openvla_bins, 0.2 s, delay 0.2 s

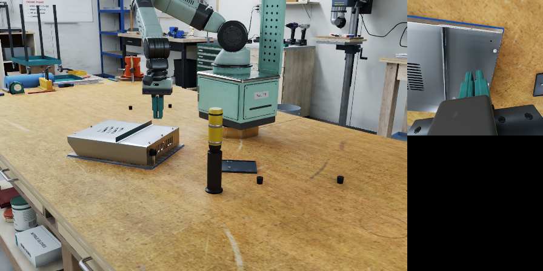R -155 -72 1372, -1 96 30, 100 3 -5, 6. Camera 1217, 1 -96 -29

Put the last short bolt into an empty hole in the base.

105 123 140 125 96 117 1
